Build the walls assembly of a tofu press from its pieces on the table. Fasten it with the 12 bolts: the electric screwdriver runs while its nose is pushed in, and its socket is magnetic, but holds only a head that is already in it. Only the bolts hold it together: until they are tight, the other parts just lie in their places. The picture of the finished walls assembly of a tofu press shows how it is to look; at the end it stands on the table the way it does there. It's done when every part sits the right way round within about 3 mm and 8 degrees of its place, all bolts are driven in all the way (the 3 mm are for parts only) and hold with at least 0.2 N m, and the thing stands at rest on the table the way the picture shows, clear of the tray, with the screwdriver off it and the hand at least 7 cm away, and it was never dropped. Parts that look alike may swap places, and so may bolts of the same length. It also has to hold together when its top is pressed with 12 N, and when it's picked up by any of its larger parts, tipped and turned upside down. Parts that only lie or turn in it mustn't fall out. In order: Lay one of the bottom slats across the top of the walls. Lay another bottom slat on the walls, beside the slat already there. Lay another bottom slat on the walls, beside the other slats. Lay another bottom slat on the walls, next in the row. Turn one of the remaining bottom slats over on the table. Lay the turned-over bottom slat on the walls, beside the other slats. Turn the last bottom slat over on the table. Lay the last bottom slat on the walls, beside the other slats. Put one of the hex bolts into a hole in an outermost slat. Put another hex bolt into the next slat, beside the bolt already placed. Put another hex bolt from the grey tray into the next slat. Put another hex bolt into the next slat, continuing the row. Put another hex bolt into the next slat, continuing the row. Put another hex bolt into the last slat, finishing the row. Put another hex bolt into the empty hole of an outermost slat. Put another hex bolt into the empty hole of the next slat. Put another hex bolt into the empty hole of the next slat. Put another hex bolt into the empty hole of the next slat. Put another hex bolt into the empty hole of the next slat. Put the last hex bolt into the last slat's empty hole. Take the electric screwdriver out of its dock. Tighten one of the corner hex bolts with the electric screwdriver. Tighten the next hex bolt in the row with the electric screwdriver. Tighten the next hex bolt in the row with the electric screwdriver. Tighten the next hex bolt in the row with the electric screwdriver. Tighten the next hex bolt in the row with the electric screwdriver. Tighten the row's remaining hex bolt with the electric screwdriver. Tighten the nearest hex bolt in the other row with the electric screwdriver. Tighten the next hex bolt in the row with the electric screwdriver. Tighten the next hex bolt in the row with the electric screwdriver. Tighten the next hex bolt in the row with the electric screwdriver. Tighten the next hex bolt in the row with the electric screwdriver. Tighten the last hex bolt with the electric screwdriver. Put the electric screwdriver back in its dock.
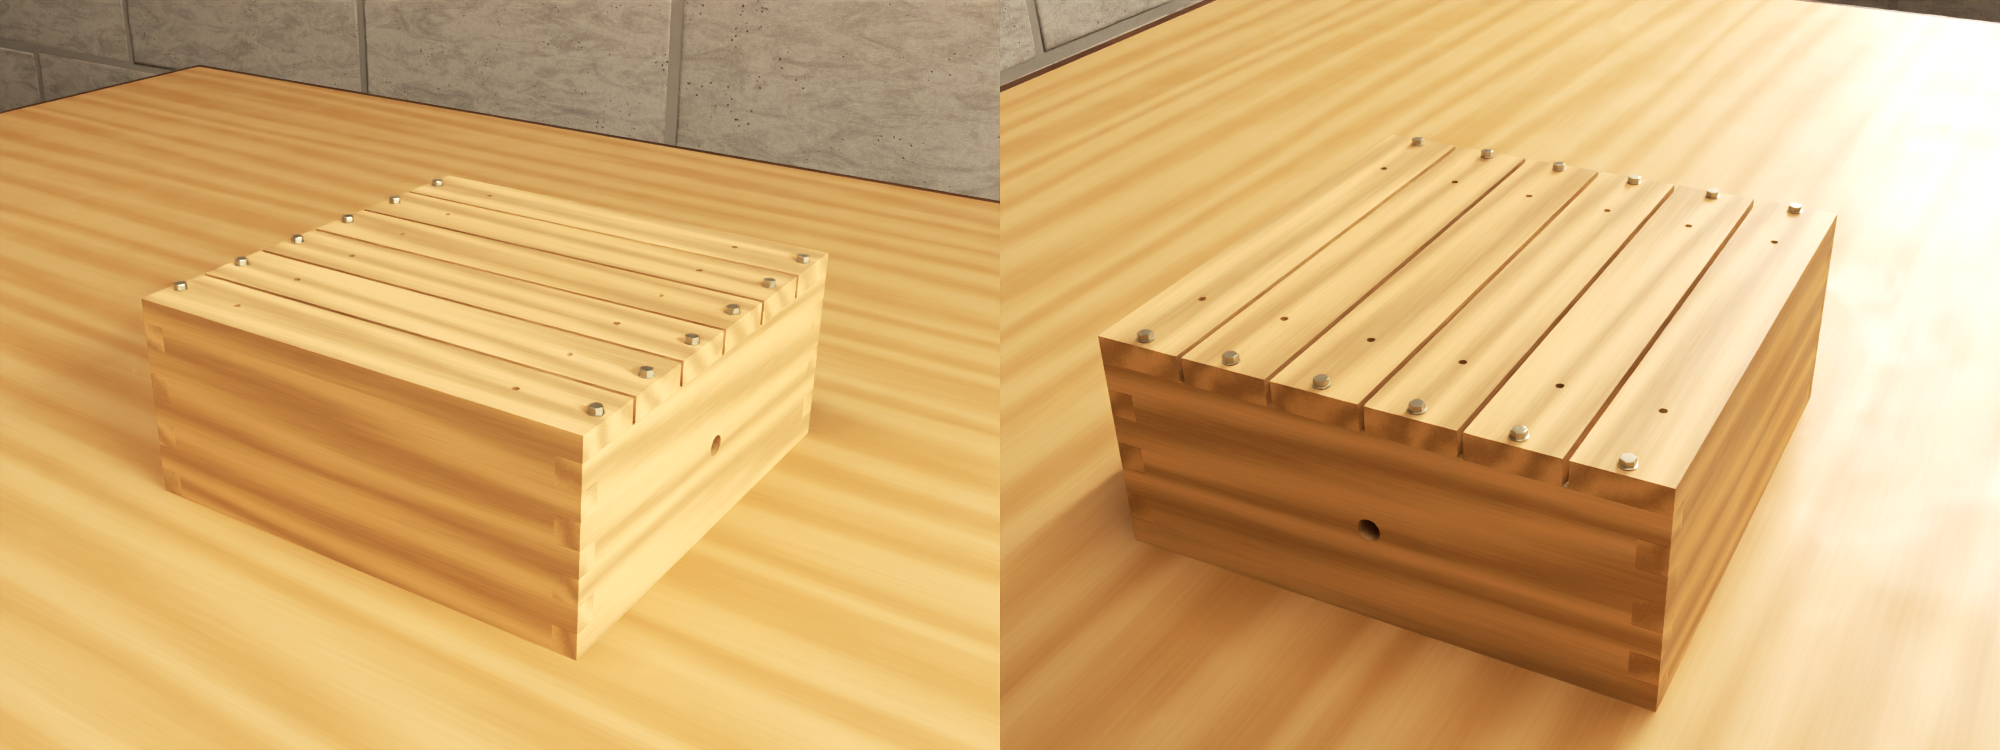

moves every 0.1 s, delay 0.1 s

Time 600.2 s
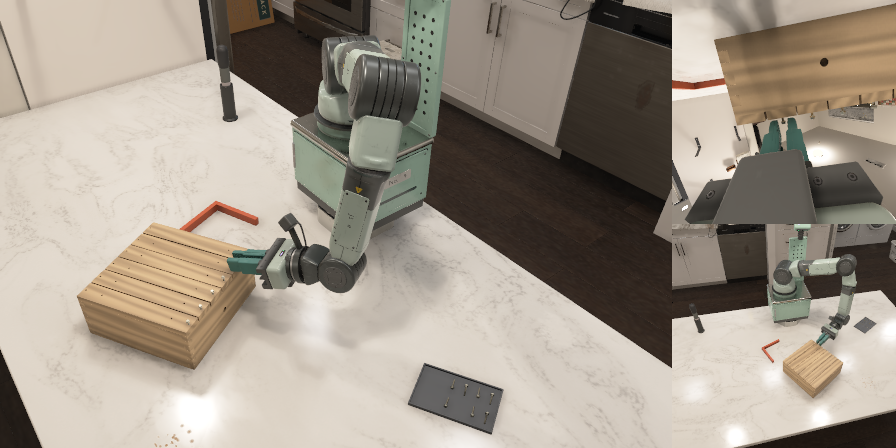C538 R450699471409523535464501407012e519607464

hold
hold
hold
hold
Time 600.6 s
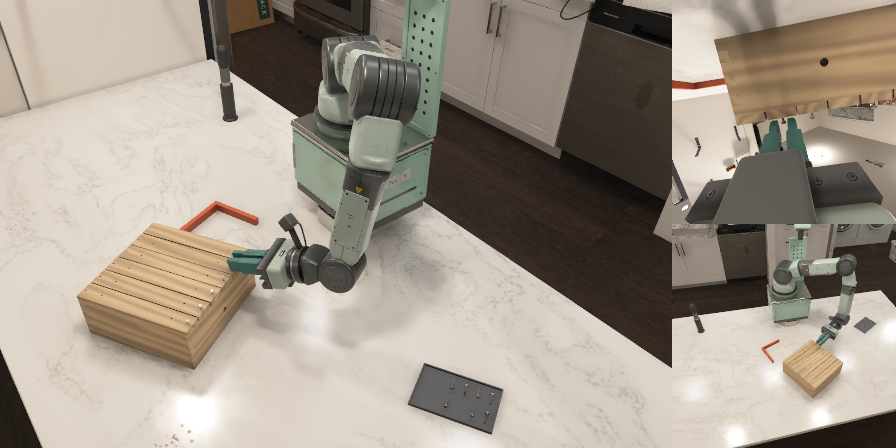C538 R450699471409523535464501407012e519607464

hold
hold
hold
hold
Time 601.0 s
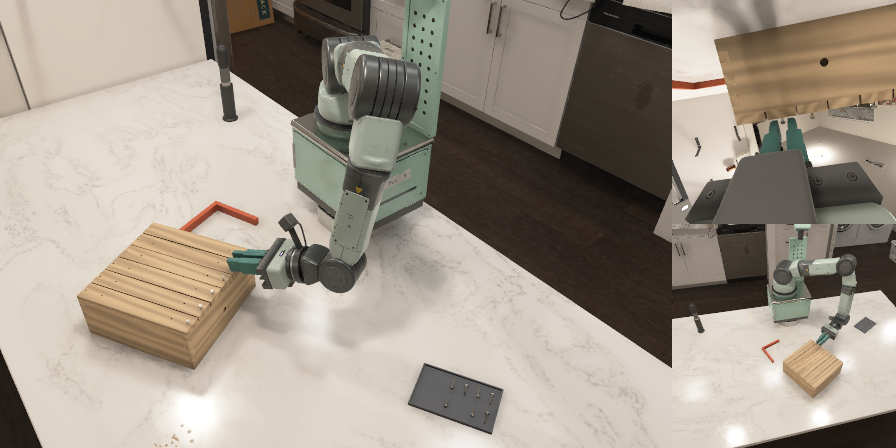C538 R450699471409523535464501407012e519607464

hold
hold
hold
hold
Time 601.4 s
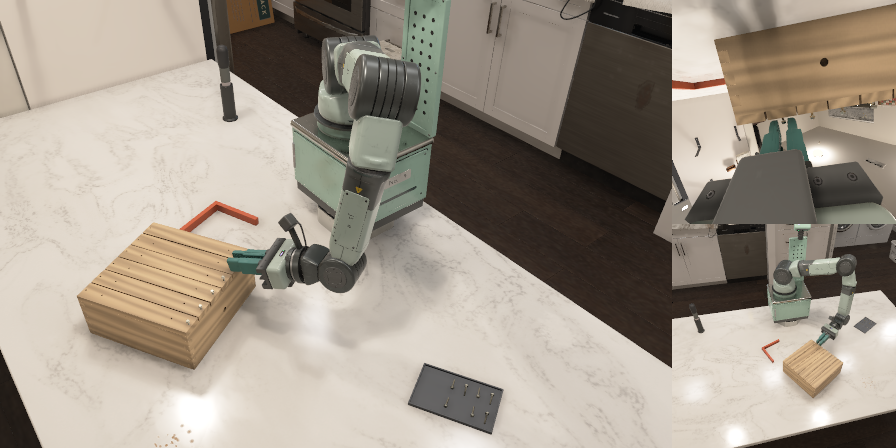C538 R450699471409523535464501407012e519607464

hold
hold
hold
hold
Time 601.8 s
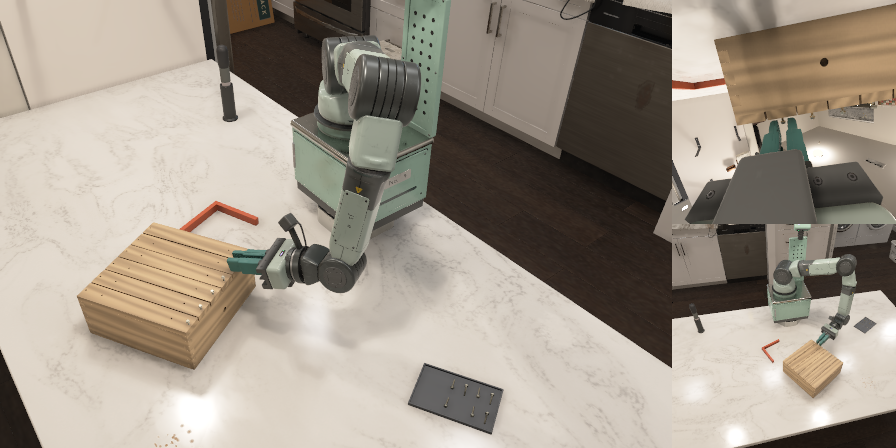C538 R450699471409523535464501407012e519607464

hold
hold
hold
hold
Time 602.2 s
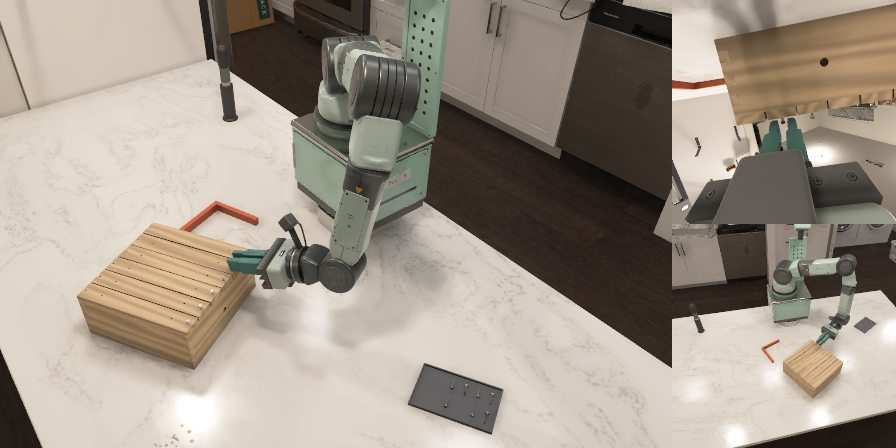C538 R450699471409523535464501407012e519607464

hold
hold
hold
hold
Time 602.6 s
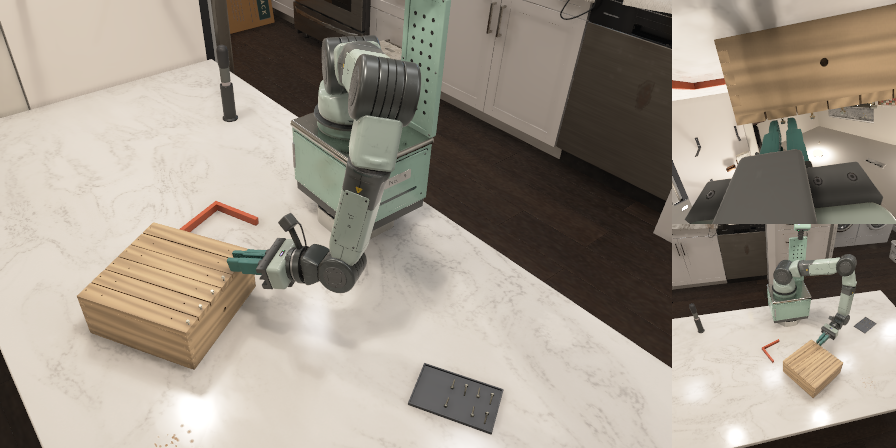C538 R450699471409523535464501407012e519607464

hold
hold
hold
hold
